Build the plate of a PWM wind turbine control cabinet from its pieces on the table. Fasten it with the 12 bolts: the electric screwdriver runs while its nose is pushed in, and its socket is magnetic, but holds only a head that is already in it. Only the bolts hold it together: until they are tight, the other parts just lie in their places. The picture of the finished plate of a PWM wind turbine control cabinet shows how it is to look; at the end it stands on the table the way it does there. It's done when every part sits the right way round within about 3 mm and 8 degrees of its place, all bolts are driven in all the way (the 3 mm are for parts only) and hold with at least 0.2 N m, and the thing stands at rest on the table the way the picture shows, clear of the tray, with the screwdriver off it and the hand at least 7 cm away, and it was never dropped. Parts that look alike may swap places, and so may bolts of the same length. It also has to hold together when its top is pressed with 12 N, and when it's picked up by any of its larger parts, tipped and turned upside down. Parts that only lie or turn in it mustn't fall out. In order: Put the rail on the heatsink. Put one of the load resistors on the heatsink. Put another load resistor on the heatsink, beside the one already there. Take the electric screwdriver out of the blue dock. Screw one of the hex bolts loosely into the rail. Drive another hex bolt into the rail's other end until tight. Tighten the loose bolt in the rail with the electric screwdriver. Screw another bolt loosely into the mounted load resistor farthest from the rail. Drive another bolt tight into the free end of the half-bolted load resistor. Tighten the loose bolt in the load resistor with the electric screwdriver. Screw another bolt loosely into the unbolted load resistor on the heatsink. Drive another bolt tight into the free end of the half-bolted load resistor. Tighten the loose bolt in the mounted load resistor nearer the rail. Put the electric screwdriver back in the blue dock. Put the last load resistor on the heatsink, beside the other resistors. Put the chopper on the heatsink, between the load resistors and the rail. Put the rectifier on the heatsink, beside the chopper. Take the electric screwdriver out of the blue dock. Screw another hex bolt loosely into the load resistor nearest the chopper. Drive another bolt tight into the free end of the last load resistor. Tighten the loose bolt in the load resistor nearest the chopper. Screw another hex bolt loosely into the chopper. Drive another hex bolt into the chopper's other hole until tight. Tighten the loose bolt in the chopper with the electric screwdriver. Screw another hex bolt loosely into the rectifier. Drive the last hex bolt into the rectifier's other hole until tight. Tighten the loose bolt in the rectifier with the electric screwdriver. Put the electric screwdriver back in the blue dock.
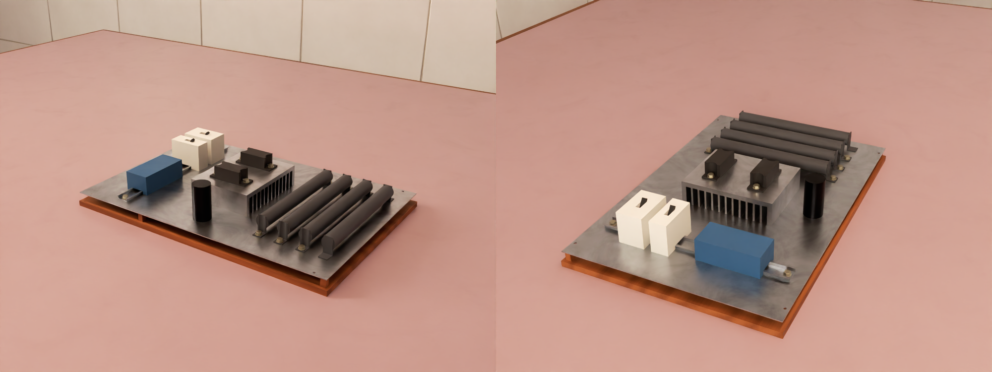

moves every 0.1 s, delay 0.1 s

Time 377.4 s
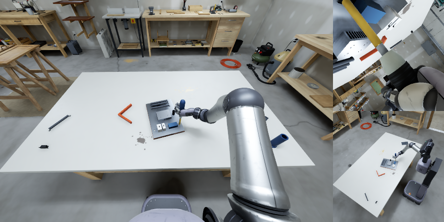C550 R521633370461508592410519460000t514555598i518560604m504532602r490544601e551559302 E500550

Rr500503501
R500498500r500503501
Rr500500499
Rt502513492r500497499
hold
Rr500497499
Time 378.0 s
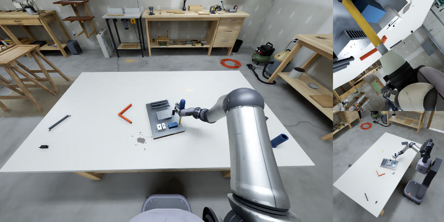C550 R521633371461508592410519460000t514555598i518560604m504532602r490546601e551559302 E500550

Rt503514491m501496497r500501500
Rr500503501
hold
Rm501496497r500499500
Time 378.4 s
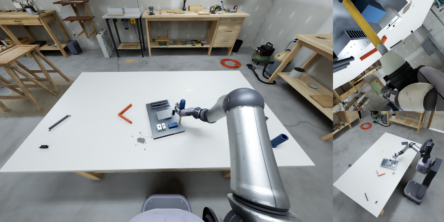C550 R521633371461508592410519460000t514556598i518560604m504531601r490546602e551559302 E500550

Rt502513492r500497499
Rm500496498
Rt503513491r500501500
Rt503514491m500497499r500503501
hold
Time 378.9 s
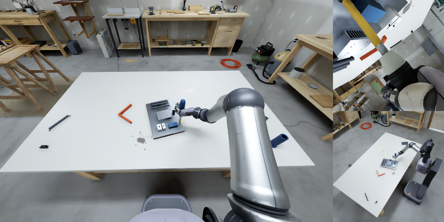C550 R521633371461508592410519460000t514555598i518560604m504531601r490545601e551559302 E500550

Rm500498499r500498499
Rt502513492
hold
R499499499t503513492m500497498r501500500
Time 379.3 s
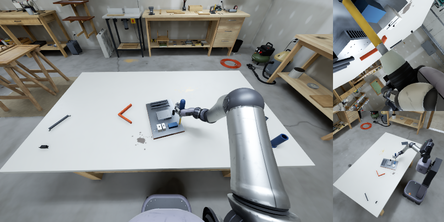C550 R521633371461508592410519460000t514555598i518560604m504532602r490544601e551559302 E500550

Rt503514491r500501501
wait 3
Rr500501500
hold
hold
Rr500498499
hold
hold
Rr500500501
Rr500501501
Rr500502501
Rr500503501
Rr500502500
Rr500499499
Rt502513492r500497498
Rr501496498
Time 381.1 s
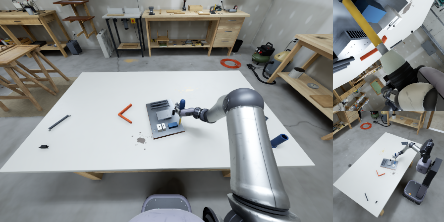C550 R521633371461508592410519460000t515556598i518560604m504532601r489547602e551559302 E500550

hold
Rt502514491r500500501
R498498499
hold
R498498500r500501500
R498499500r500502500
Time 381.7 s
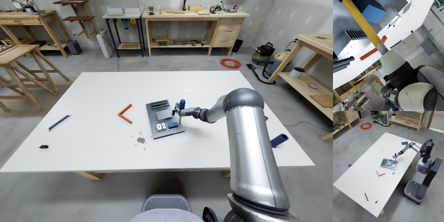C550 R521633371461508592410519460000t514556598i518560604m504532601r490545602e551559302 E500550

R498499500r500501500
Rr500498499
R499498499r500497499
hold
R500498498r500500501
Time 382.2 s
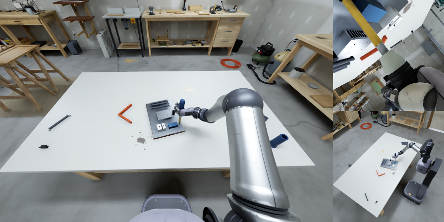C550 R521634371461508592410519460000t514556598i518560604m504532601r490544601e551559302 E500550

R500498497r500502501
Rr500503501
Rr500503501
Rr500500499
Rr500497499
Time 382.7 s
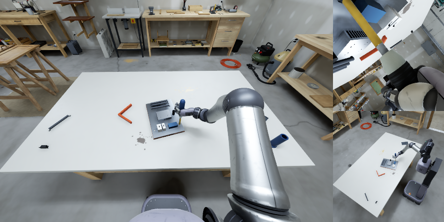C550 R521633371461508592410519460000t514556598i518560604m504532601r490547602e551559302 E500550

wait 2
Rr500501500
Rr500503501
hold
Rr500499500
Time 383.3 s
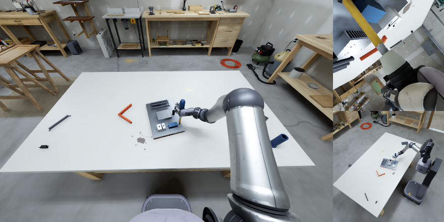C550 R521633371461508592410519460000t514556598i518560604m504532601r490546601e551559302 E500550

Rr500497499
hold
Rr500501500
Rr500503501
R499499499
